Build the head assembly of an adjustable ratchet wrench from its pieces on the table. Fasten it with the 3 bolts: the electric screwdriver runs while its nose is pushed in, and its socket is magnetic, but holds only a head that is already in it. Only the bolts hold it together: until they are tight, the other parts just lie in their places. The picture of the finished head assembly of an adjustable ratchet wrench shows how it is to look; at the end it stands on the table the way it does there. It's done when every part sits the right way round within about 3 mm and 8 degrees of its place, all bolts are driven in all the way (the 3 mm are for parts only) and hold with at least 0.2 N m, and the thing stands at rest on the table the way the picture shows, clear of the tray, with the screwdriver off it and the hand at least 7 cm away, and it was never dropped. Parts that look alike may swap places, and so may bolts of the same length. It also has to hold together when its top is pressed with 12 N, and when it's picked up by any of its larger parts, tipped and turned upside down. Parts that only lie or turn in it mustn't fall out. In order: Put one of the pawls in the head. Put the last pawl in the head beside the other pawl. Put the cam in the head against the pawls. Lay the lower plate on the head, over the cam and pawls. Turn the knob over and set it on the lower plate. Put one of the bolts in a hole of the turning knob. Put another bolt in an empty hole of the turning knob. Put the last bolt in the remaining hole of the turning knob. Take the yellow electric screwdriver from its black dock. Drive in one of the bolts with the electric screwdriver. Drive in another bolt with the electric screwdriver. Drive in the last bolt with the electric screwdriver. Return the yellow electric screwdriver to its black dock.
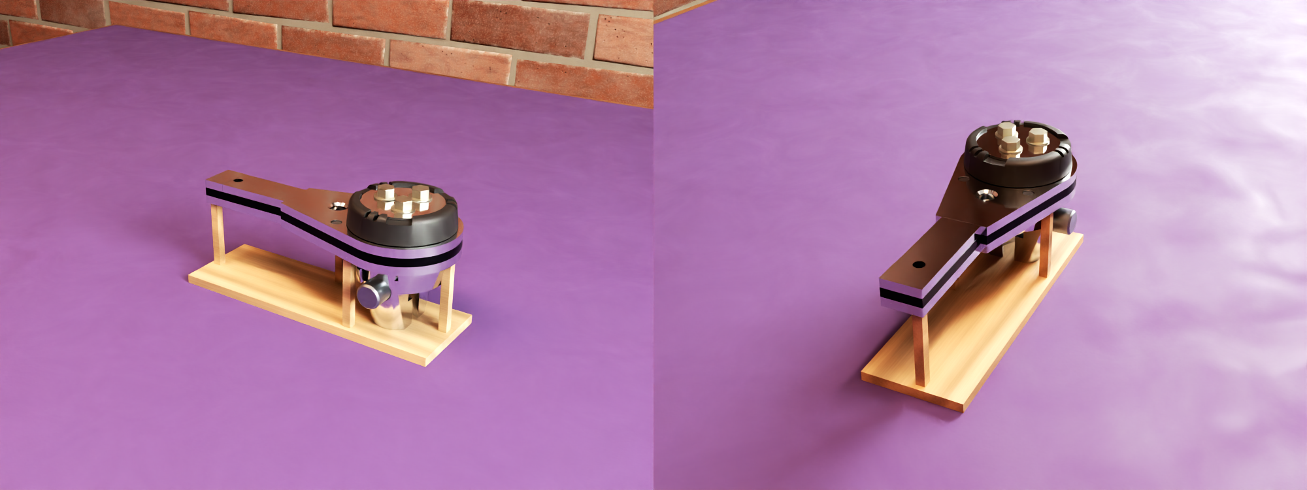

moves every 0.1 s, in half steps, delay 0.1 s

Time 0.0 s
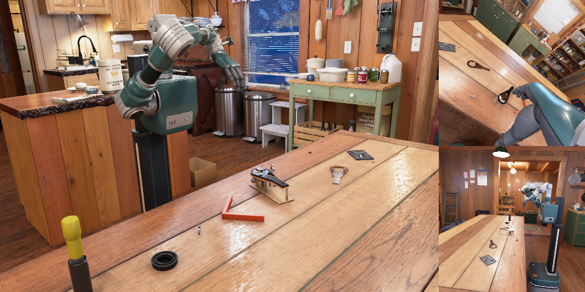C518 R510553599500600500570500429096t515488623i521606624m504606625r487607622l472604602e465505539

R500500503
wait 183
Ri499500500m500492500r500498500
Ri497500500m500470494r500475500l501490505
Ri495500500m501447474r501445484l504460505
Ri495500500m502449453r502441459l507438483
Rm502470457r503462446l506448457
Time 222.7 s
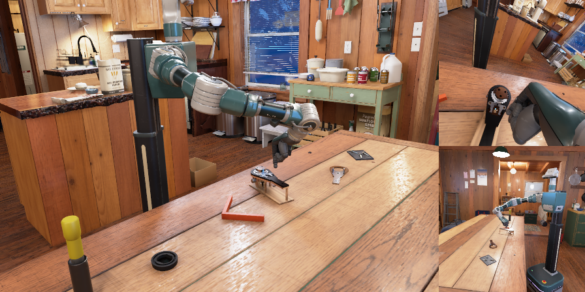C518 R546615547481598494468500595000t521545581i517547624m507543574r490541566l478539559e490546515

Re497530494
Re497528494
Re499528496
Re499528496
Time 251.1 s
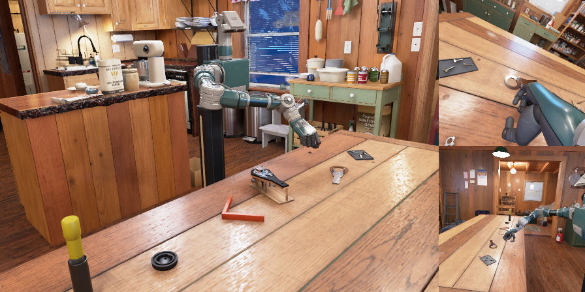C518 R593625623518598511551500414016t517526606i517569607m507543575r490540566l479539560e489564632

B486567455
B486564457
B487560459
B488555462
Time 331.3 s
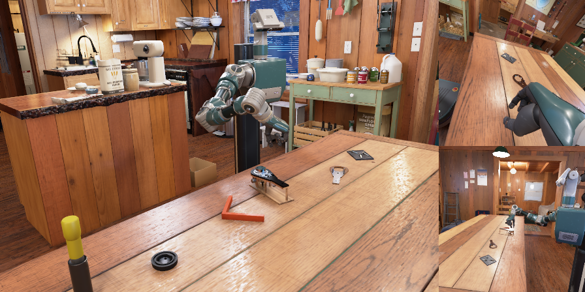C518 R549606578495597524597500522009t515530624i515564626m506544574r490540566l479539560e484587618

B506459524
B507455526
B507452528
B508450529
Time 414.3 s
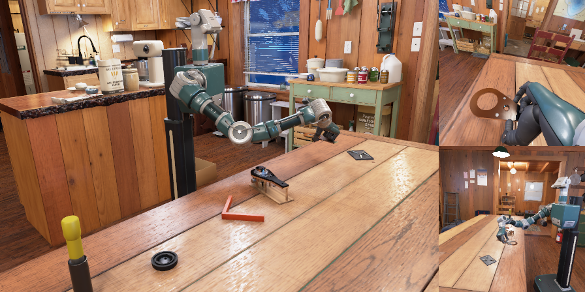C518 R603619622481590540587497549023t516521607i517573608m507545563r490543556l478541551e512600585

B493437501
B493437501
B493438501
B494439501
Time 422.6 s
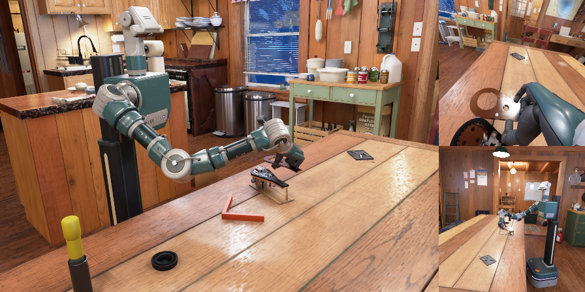C518 R553619551481590540587497549023t516521607i517573608m507545563r490543556l478541551e464600513

R469500488504500502500
R458502482506500500500
R451506477507502502500
R452510479507502504500
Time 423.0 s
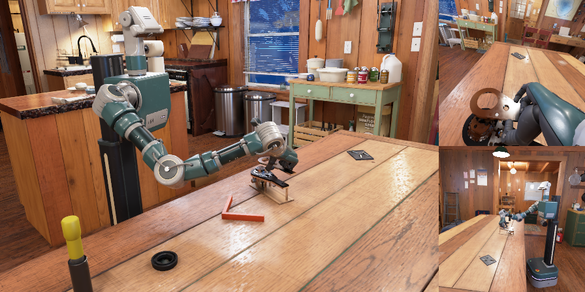C518 R545620547481588543587496548023t516521607i517573608m507545563r490543556l478541551e457605509

R462512483507500504500
R475510491507500504500
R487512495507500504500
R494510500506500503500
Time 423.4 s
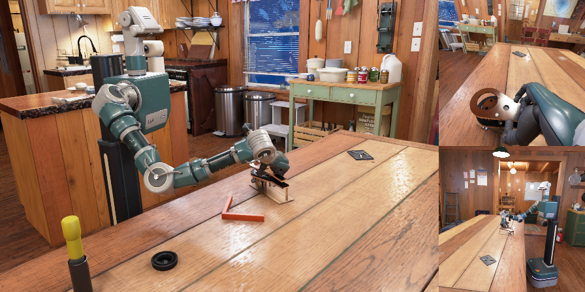C518 R539623545478585548588496548023t516521607i517573608m507545563r490543556l478541551e451609507

R500506503
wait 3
Ri501492498
hold
hold
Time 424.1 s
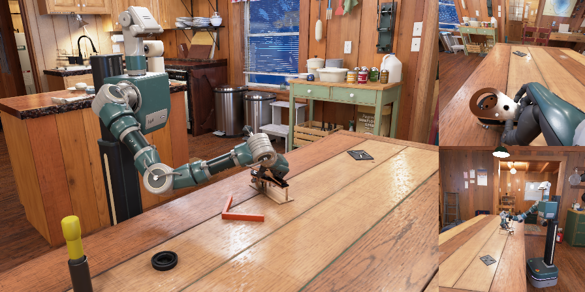C518 R539623545478584549588496548024t517520607i516573608m507545563r490543556l478541551e451609508

hold
R500502503t501505499i501495499
R500500503t500501500i500499500
R499498501t500499500i500501500
R499496501t500498500i500501500
R497492503t499500500
R498482504496498498500t500499500
R496476507493496496500t497496501i499505500m500500501
R494476511486494491500t498489508i499511508m500499505r500498503l501498503
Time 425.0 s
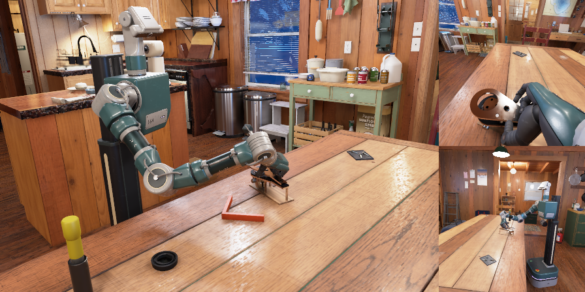C518 R539621545478586547587496548026t516519607i516574608m507545563r490543556l478541551e452608507

R491480514479492487500t499487514i498515517m500499506r500498506l500498505
R491480514474490484500t499484515i499516515m500500506r500499504l500499504
R490482515472488482500t500486509i500511508m500500506r500500502l500500502
R490482515472488482500t502491504i501508502m500500505r500500502l500500502
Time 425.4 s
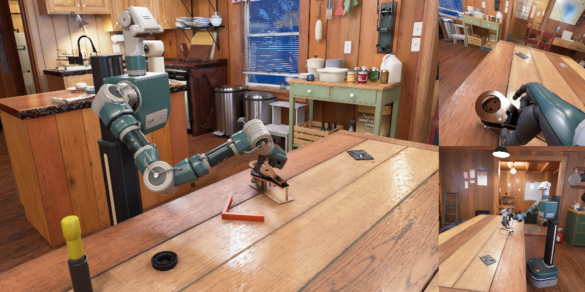C518 R537617547485594531584495555052t514502623i514594625m507544569r490541561l478540555e452606505

R491480517474488481500t502496501
R492480518476488481500t500498500r500500502
R494484517479490484500m500500501r500500502l500500502
R497490511485494487500t500499500r500500502
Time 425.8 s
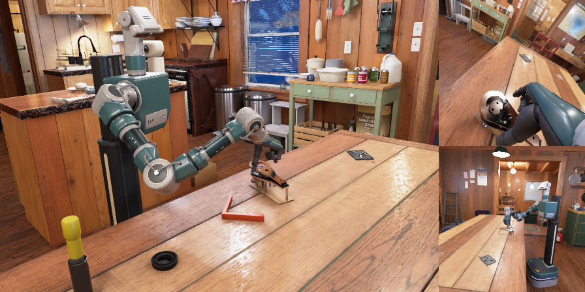C518 R536613549496599512578495563062t515495624i515600626m507544573r490541563l478539557e452604504

R498496507490496493500r500500502
Rr500500502l501500501
R499498501499498499500
hold
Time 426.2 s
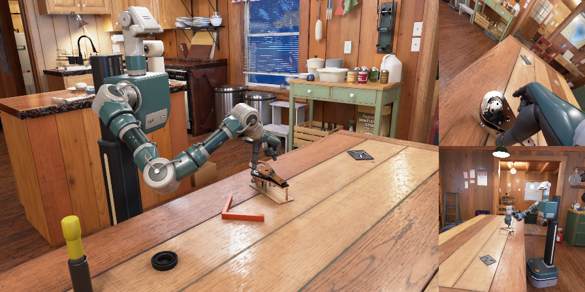C518 R536613550501600506576496565062t515495625i515600626m507544574r490541565l479539559e452604503

Rl500500501
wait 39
Rt500498500i500501500
Rt500496499i500504499
Rt500494498i500505498
Ri500505498
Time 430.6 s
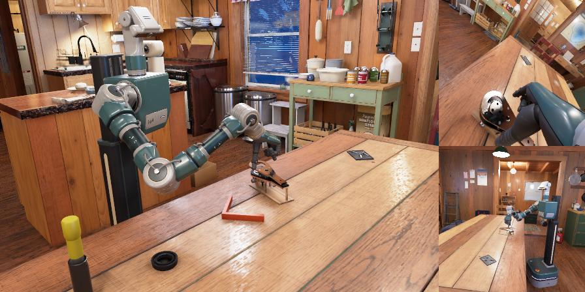C518 R536612550501600506576495565066t515492624i515602625m507544574r490541566l479539560e452604503

Ri500503499
hold
hold
hold
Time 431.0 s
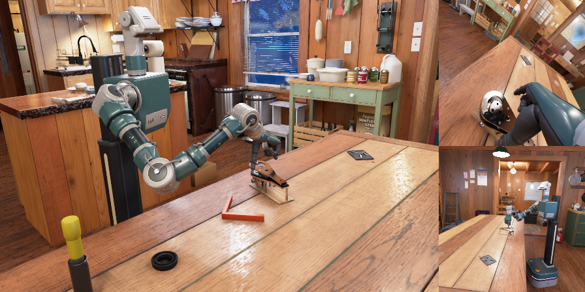C518 R536612550501600506576495565072t515488623i515606624m507544574r490541566l479539560e452604503

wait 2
R498500507
R494502511
R490504518
R485506525
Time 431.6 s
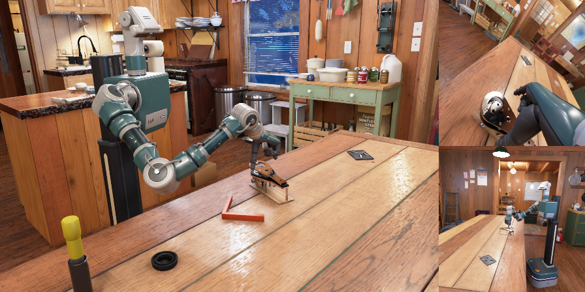C518 R535613551501600506576495565072t515488623i515606624m507544574r490541566l479539560e452605504

R484508529
R484508529
R488510522
R494514514
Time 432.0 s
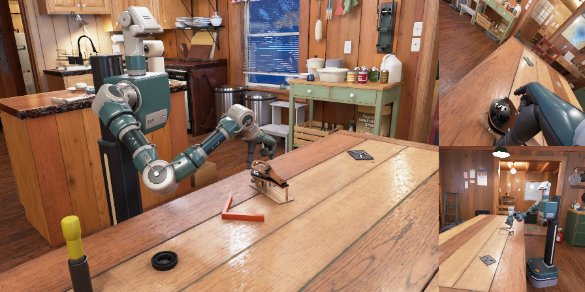C518 R532615556501600506576495565072t515488623i515606624m507544574r490541566l479539560e451607505

R496514507
R497512503
hold
hold
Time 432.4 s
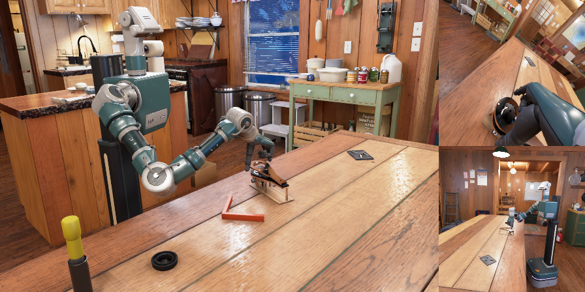C518 R532617557501600506576495565072t515488623i515606624m507544574r490541566l479539560e450608505

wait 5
R498500504
R500500506t500510502i500497501
Rt500511502i500496502
Rt500510501
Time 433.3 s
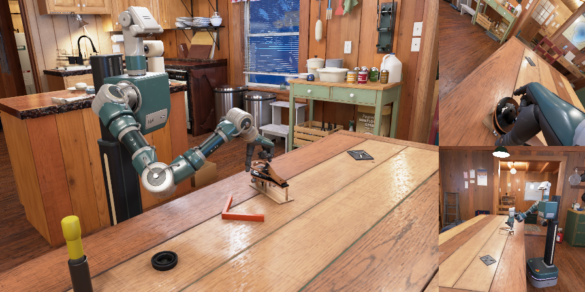C518 R532618557501600506576495565063t515495624i515603624m507544574r490541566l479539560e450608505

Rt500506500i500495501
Rt500505500i500496500
Rt500506500
Rt500507500
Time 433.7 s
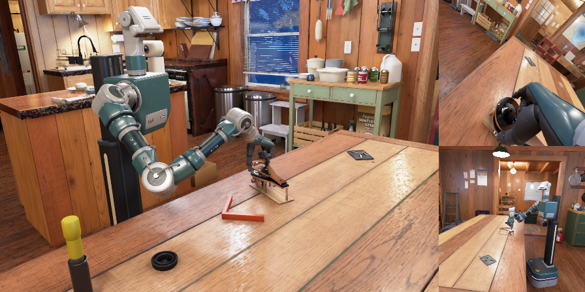C518 R532617557501600506576495565051t515502624i515594627m507544574r490541566l479539560e450608505

Rt500501500
Ri500504498
Rt500503500i500506498
Rt500509500i500501500m500500498r500500498l500500498
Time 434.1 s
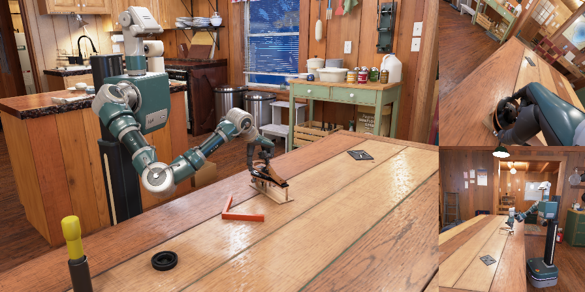C518 R532617557501600506576495565050t515504624i515594627m507544574r490541566l479539560e450608505

Rt500513500i500496501m500500497r500500497
Rm500500497l501500497
Rt500510500i500494501m500500497r500500497
Rm500500497r500500497l501501497
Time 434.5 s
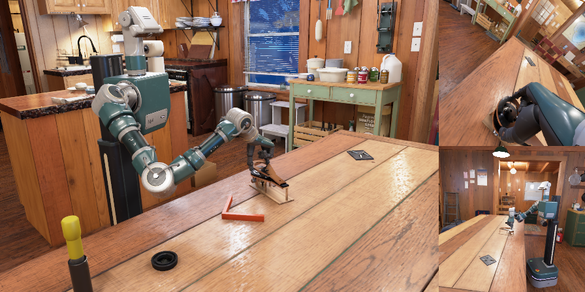C518 R532617557501600506576495565045t516509624i515594627m507544571r490541563l479539557e450608505

R500500503501500501500m500500497
Rt499509500m500500497r500500497l500500498
R500500503500500500500m500500497l500500498
Rm500500497r500501497l500500498
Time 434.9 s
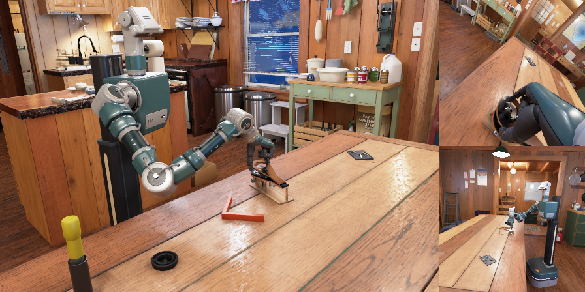C518 R532618557500600507576495565045t516509625i515594627m507544567r490541559l479540554e450608505

Rm500500497l500501498
Rr500501498l500501498
Ri501494501m500501498r500501498
Rl500501499
Rr499501499
hold
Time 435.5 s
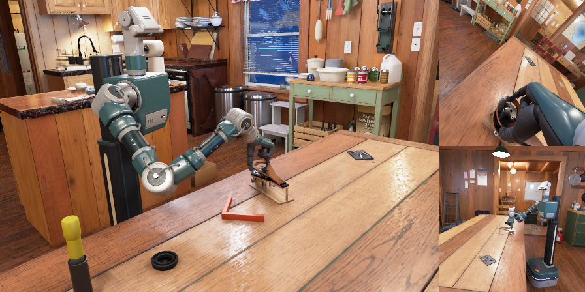C518 R532618557500600506576495565046t516509625i515594627m507545563r490542556l478542551e450608505

hold
hold
hold
hold
hold
hold
hold
hold
hold
hold
hold
hold
hold
hold
hold
hold
hold
Rt499509499
hold
hold
hold
hold
Rt499509500
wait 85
Ri500494501
hold
hold
hold
hold
hold
hold
hold
hold
hold
hold
hold
hold
hold
hold
hold
Rt499505500i500497501
Rt500501500i500499500
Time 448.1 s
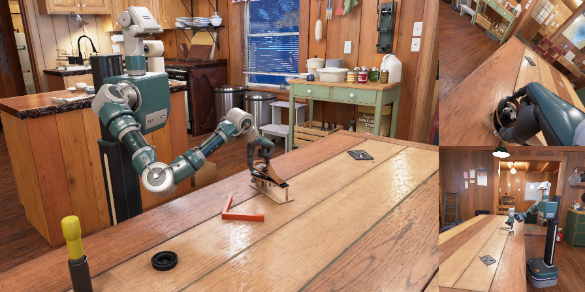C518 R532618557500600506576495565046t515509624i515594627m507545563r490542556l478542551e450608505

Rt500499500i500501500
Rt500499500i500502500
Rt500499500i500503499
Rt500498500i500503499
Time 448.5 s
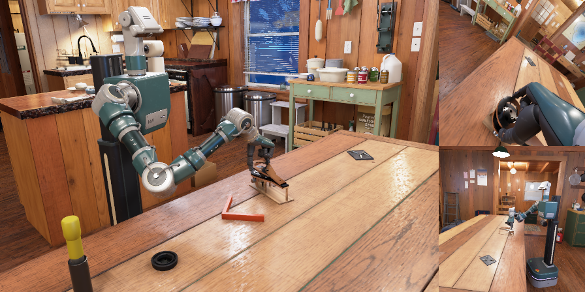C518 R532618557500600506576495565049t515506624i515595627m507545563r490542556l478542551e450608506

Rt500490500i500506499m500499504r500498502l500499501
Rt500487500i500507498m500499506r500498506l500500503
Rt500490500i500504499m500500506r500500505l500499504
Rm500500506r500500503l501497504
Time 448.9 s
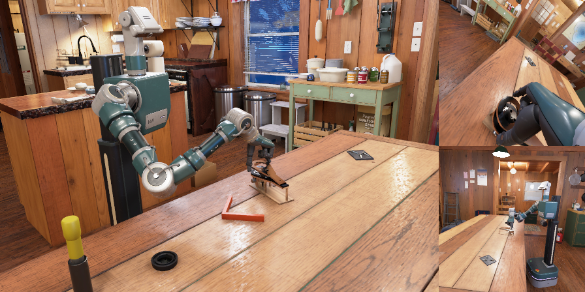C518 R532618557500600507576495565063t515494624i515600625m507544568r490541561l478541554e450608505

Ri500501500m500500505r500500502l501498505
Ri500499500r500500502
Rm499500502r500500502
Rr500500502l500500501
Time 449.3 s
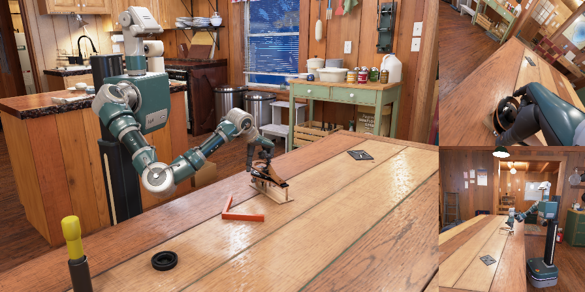C518 R532618557500600506576495565064t515493624i515600625m506544573r490541564l479539559e450608505

Rm500500501r500500502l500500501
hold
Rr500500501
Rr500499501
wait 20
R501498501500504500500
R504496502500508500500
